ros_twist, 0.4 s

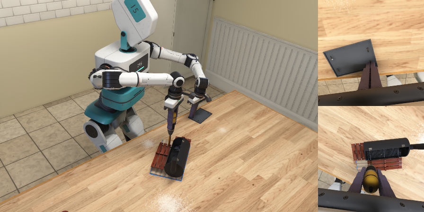R 466 -197 189, 0 -1 -100, 0 -100 1, 36. L 442 171 17, -16 4 -99, -30 -96 1, 2. Base. Camera 935 -1310 1094, -37 75 -55, 88 48 6

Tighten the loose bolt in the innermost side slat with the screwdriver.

right_twist: {linear: {x: -0.002, y: -0.002, z: -0.012}, angular: {x: 0.00, y: 0.00, z: 0.00}}
right_gripper: {position: 0.026}
left_twist: {linear: {x: 0.000, y: 0.000, z: 0.000}, angular: {x: 0.00, y: 0.00, z: 0.00}}
left_gripper: {position: 0.000}
cmd_vel: {linear: {x: 0.000, y: 0.000}, angular: {z: 0.000}}
